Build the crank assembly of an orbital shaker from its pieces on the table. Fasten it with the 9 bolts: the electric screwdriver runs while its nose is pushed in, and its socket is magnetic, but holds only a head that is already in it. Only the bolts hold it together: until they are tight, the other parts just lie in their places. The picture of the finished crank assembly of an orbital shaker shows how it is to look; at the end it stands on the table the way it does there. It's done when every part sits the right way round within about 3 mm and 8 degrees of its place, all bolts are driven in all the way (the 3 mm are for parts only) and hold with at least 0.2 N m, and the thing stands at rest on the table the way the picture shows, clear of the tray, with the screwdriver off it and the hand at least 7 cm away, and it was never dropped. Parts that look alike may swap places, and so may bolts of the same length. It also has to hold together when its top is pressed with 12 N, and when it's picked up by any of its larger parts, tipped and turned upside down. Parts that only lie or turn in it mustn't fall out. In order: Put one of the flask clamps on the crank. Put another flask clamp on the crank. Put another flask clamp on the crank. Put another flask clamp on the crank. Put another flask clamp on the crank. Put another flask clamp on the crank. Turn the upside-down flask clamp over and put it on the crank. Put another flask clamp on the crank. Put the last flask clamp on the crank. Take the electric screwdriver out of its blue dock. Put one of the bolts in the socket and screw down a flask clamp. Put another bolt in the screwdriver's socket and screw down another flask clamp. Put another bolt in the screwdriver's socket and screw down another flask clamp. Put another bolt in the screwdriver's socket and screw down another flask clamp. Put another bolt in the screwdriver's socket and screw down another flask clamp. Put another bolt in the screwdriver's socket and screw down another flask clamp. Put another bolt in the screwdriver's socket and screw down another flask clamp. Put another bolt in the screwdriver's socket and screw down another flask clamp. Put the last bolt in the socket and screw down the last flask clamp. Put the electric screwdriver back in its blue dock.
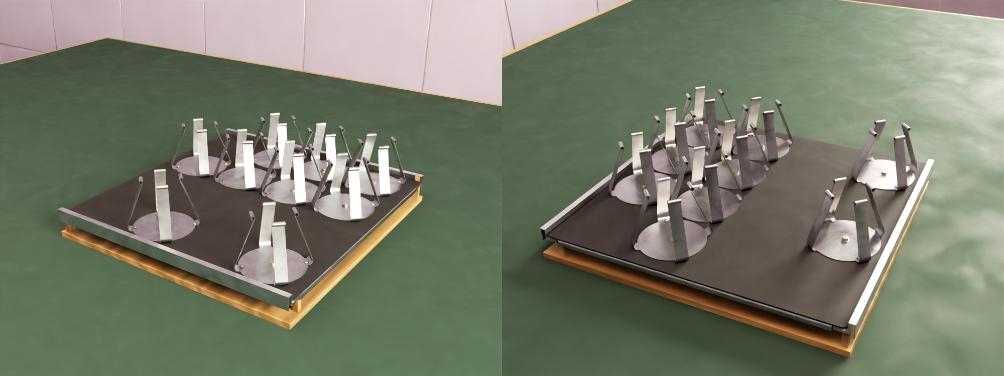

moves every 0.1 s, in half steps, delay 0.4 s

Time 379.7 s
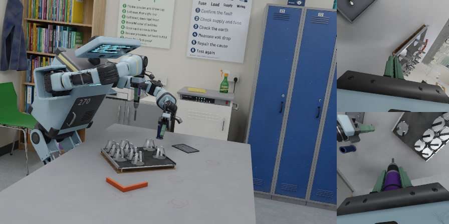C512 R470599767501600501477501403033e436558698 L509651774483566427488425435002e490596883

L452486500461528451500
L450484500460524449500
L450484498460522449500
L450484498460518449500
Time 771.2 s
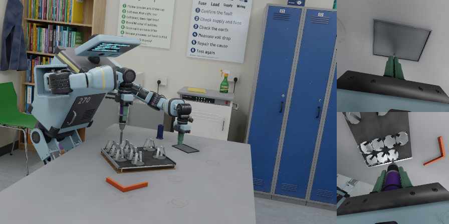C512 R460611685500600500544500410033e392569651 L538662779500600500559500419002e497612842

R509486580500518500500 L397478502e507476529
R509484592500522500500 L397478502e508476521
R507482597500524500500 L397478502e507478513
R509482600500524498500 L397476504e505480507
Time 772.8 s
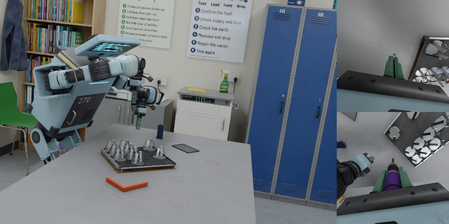C512 R468601754501600501488501401033e428554685 L474646780495597477525479406002e494607865

L499496492460546479500
R500498502 L499496494458544477500
L499494494459542475500
L499494494457540473500
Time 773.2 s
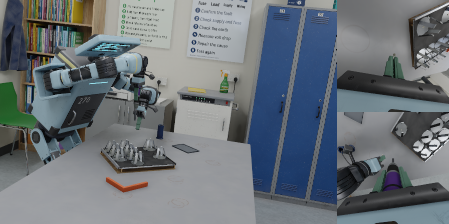C512 R470599766501600500477500403033e434551697 L473646778489588453487452413002e488608878

L499494494457538471500
R500498500500502500500 L499494494457532469500
L499494494459528469500
L498494496463524470500e486490516
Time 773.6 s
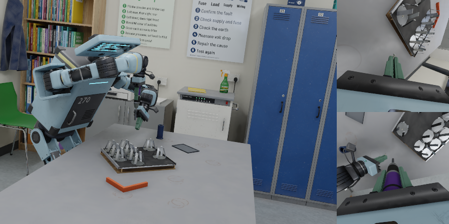C512 R470599767501600500477501403033e434551699 L473645777484573433452435441002e482605889

L498494498465522470500
L496494498467518470500e481516512
L498494498467516468500e471538511
L498494496465516468500e461552510
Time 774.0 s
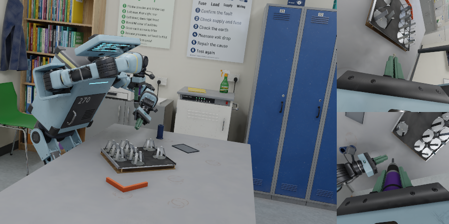C512 R470599767501600500476501403033e434551699 L473644775480553418428435476002e476604896

L498494496464514468500
L498492498462512463500
L498492498458510459500
L499492494458508459500
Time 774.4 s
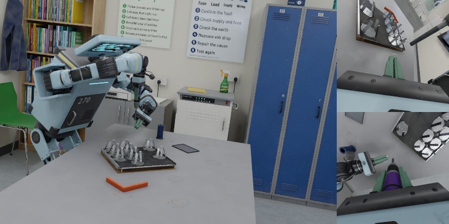C512 R470599767501600500476501403033e434551699 L472642775478536409413451501002e472606899

L497492488464506466500
L496494479473504473500
L495496471484502484500
L493498471491500491500
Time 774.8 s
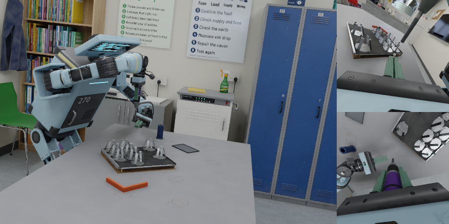C512 R470599767501600500476501403033e434551699 L472640774477514404404479520002e461620899

L495500477
L497502488
hold
hold
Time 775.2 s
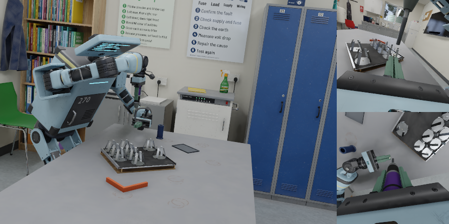C512 R470599767501600500476500403033e434551699 L471639769476500403403499524002e453633893

hold
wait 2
L500498500500500500509
hold
L500500500
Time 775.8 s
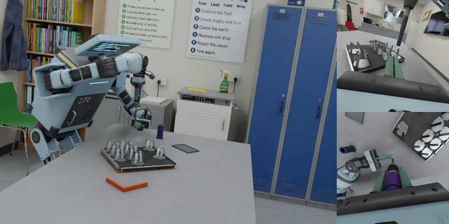C512 R470599767501600500476501403033e434551699 L470639767476500403403500524002e453635891

L500500500500500500509
hold
hold
hold
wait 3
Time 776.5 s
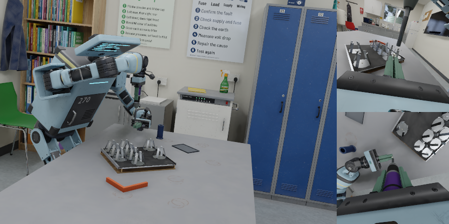C512 R470599767501600500476501403033e434551699 L471639767476500403403500524002e453635891

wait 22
R500502500
R502506502
R502512504
R501516506
R501516506
R502512504
R500508502
R498504502
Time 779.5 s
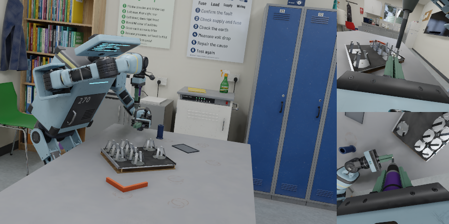C512 R470600768501600500476501403033e435552699 L471639767476500403403500524002e453635891

R498502500
R500502500
R502504500
R502506500
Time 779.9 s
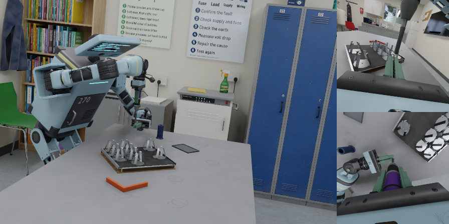C512 R470603768501600500476501403033e435553699 L471639767476500403403500524002e453635891

R500508500 L498498500500500500509
R500506500
R500504500
hold
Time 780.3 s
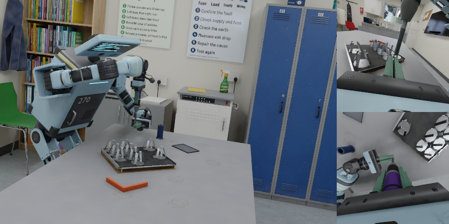C512 R470604769501600500476501403033e435554699 L471639767476500403403500524003e453635891

R500502500
L500498500
hold
hold
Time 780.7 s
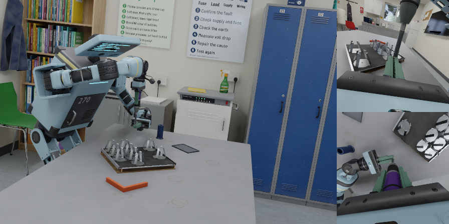C512 R470605769501600500476500403033e436554700 L470639767476501403403500524003e454635891

hold
hold
L500498500498500500490
hold
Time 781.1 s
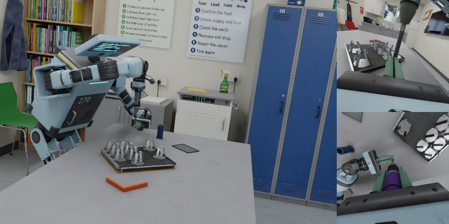C512 R470605769501600500476500403033e436554699 L470639767476501403403500524003e454635891

R502500500
R504500498500498500500
R504498496500496500500
R502498496500494498500
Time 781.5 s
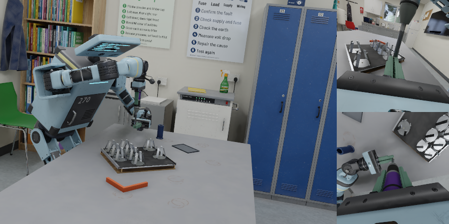C512 R470605769501600500476500403033e436554699 L470639767476500403403500524003e453635891

R503498494500492498500
R500500496500492500500
R498500498500492500500
R496500500500490500500 L500498500
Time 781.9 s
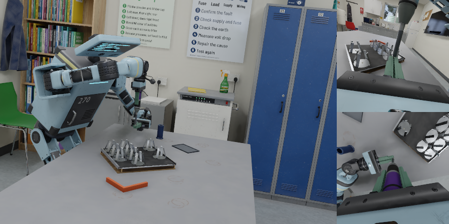C512 R471605768500600500478500402033e436555699 L471639767476500403403500524002e453635891

R496498504500490500500
R498498504500492500500
R502500504500492500500
R504500502500490500500
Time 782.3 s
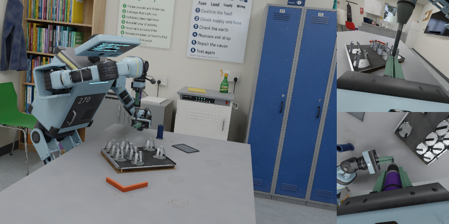C512 R471605767501600501484501401033e435555699 L470639767476500403403500524002e453635891

R504498500502490500500
R502498498502490500500
R500498498500492498500
R500498498500492498500
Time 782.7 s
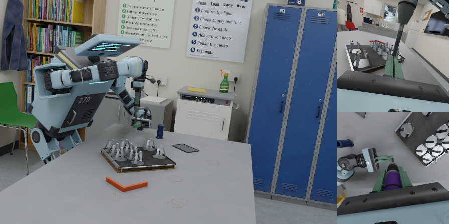C512 R471605768501600500490500400033e436555699 L471639767476500403403500524002e453635891

R500500500500490498500
R500500502500490500500
R500500502500492498500
R500500502500492498500
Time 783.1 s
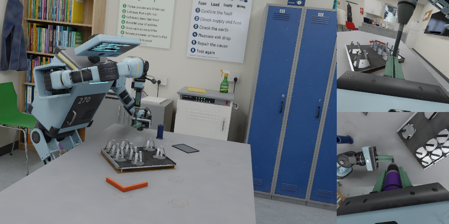C512 R471605768500600500498500400033e436556699 L471639767476500403403500524002e453635891

R502500500500490500500
R502500500500490500500
R502500498500492498500
R500500498500490498500
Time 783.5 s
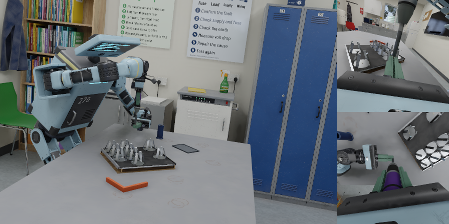C512 R471605768500600500504500400033e436556699 L471639767476500403403500524002e453635891

R500498498500488498500
R498500500500476498500
R500500502500458498500
R500502502500442500500
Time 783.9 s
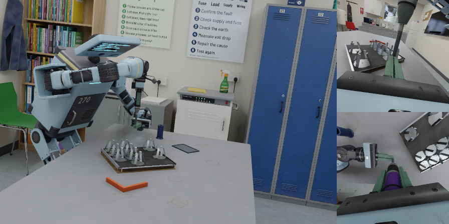C512 R471605768500600500511500401033e436557699 L471639767476500403403500524002e453635891

R500502502500434500500
R500502502500430498500
R498500502500430498500
R498500502500430500500
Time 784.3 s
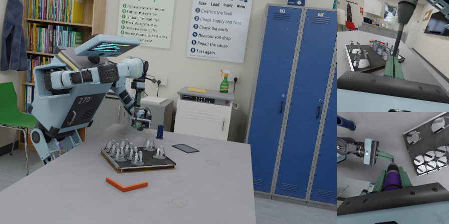C512 R471605768501600501530501405033e436558699 L471639767476500403403500524002e453635891

R498500502500430500500
R498500500500436500500
R498500500500450500500
R500500500500468500500
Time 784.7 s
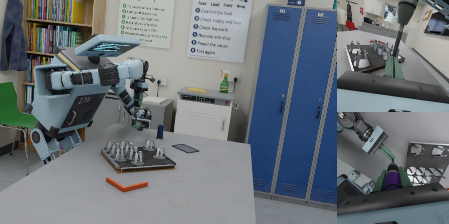C512 R471606768500600501573500432033e437561699 L471639767476500403403501524002e453635891

R500498500
hold
hold
R500500500500500500500
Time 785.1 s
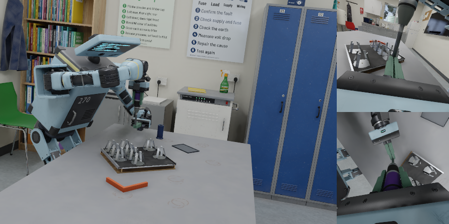C512 R471606768500600501596500471033e438563699 L470639767476500403403500524002e453635891

hold
L500500500500500500515
L500500500500500500507
hold
R498496500
R500492500
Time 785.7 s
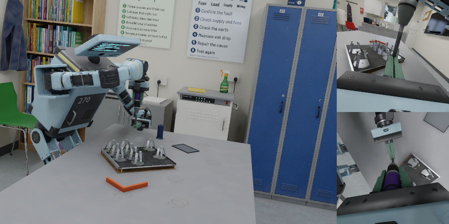C512 R471606768500600501597500477033e438563699 L470639767476500403403500524002e453635891

R500486500
R500480500
R500480500
R502484500
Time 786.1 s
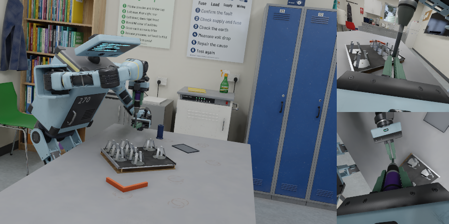C512 R471606768500600500597500477033e438563699 L470639767476500403403500524007e453635891

R502490500
hold
hold
hold
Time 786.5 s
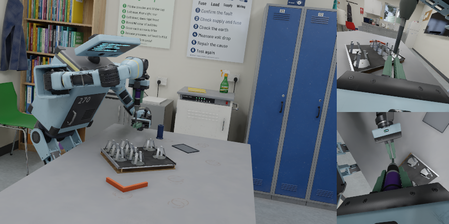C512 R471603768500600501597500477033e438561699 L471639767476500403403500524007e453635891

hold
hold
hold
hold
hold
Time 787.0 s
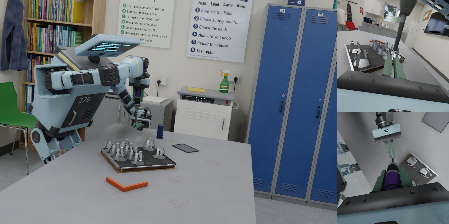C512 R471602768500600500597500477033e438561700 L471639767476500403403500524007e453635891

hold
hold
hold
hold
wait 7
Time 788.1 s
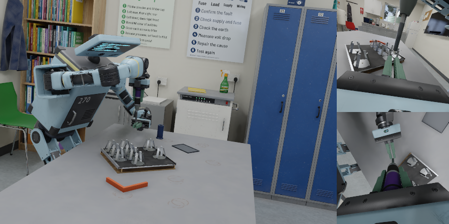C512 R471602768500600500597500477033e438561700 L471639767476500403403500524007e453635891

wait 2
R498498496 L500500502
R499500488500504500500 L501500506
R501502474500508500500 L502500516500500500505
R506504450500514500500 L504498531
R511506427500522500500 L505494545
R515508409500526500500 L509490563
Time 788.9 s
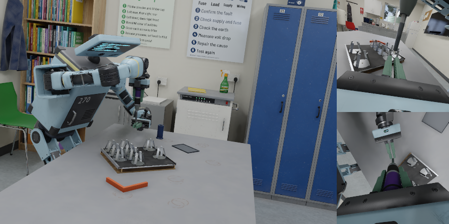C512 R471602768500600500597500477033e437561699 L471639767476500403403500524007e453635891

R516508399500528500500e463504433 L515488580500502500510
R518508395500530500500 L518484591
R520506396500530500500 L517478593500500502508
R520508396498528500500 L518476591
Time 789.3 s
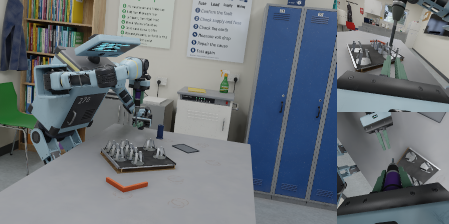C512 R472603758501600501594500466033e434562691 L471638773476500403403500524012e451632896

R518506395498528500500 L518476591498500500508
R520506398500530500500 L519476593
R520506400500530500500 L517476593498500500508
R518506397500528500500 L517474595
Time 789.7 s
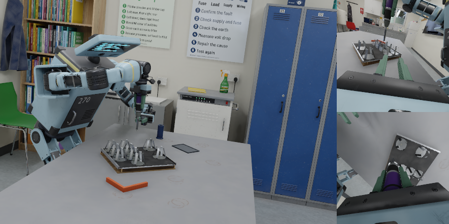C512 R476605735501600501585500447033e426564677 L475635792476500403403500524030e444622907

R516506397500528500500 L519474599500500500508
R516506397498530500500 L521478597
R515508403498528500500 L519482593500502502506
R510514415500524500500 L519484583e487488507
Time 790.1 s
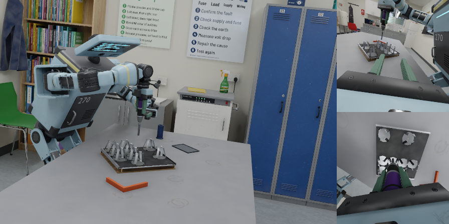C512 R480607713501600501571500429033e418566668 L479630812476500403403500524046e434614914

R506522428500520500500 L514486568
R503534454500514500500 L509488547
R501544478498508500500e491514491 L505492529
R499552492 L502498514e498498502
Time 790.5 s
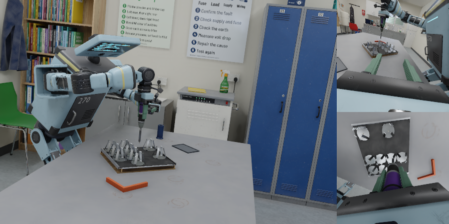C512 R483609691501600500554500416033e413568663 L483625832476500403403500524060e427611916

R498548496 L500500504498500500505
R500536496
R496538496
R498518498 L500498502500500500497
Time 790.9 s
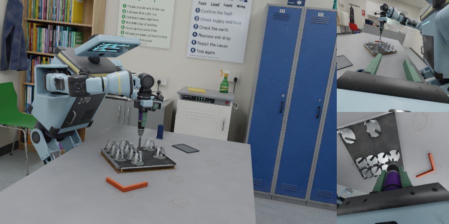C512 R484616680501600500545500410033e410571660 L485622843475500403403500525060e425610917

R498508500 L500498502
L500500500
hold
hold
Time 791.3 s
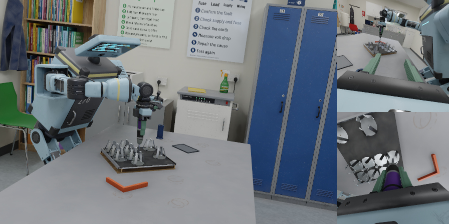C512 R484626679500600500544499410033e409575660 L485622843475499403403500525065e425609917

hold
hold
hold
hold
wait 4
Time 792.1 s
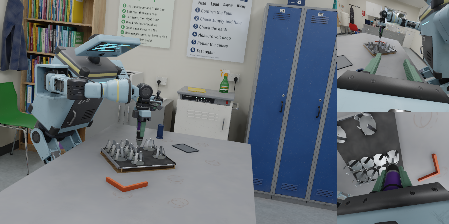C512 R484627679501600500544499410033e409575659 L485622844475499403403500525062e425609917

hold
hold
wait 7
R500500500
R502502500
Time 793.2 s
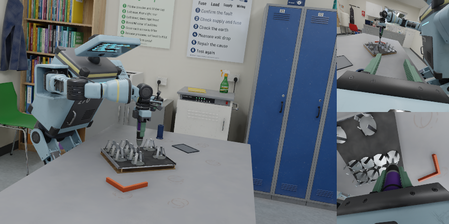C512 R484627679501600500544499410033e409575659 L485622844475499403403500525062e425609917

R502506500
R502508500
R502508502
R502504502
R500502502
R498500502
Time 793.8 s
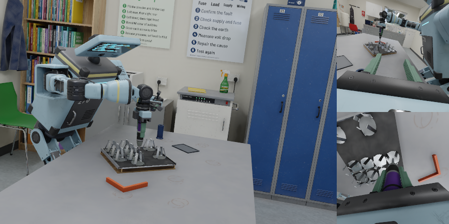C512 R484628679501600500544499410033e409576660 L485622844475499403403500525062e425609917

R496500500
R498498496
R500500496
R504500498
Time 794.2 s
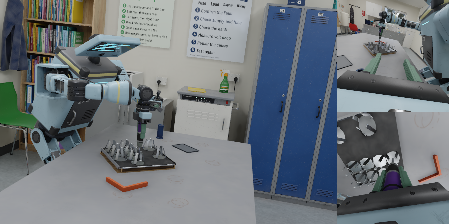C512 R484630679501600500544499410033e410577660 L485622844475499403403500525062e425609917

R504500502
R504502504
R500502504
R496502504
